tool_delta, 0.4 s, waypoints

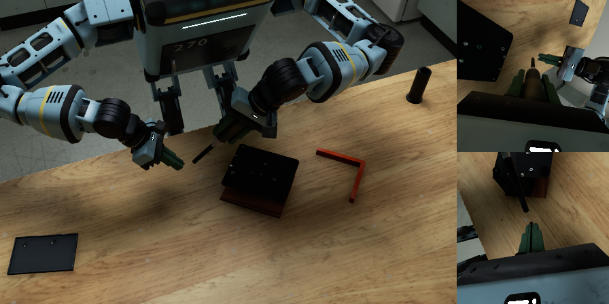R -133 937 751, 63 78 -1, -3 1 -100, 2. L -13 834 756, -61 79 0, -79 -61 5, 35. Camera 1022, -1 77 64, 100 1 0

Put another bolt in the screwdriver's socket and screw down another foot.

R503496514500502496499 L500501508496500494465
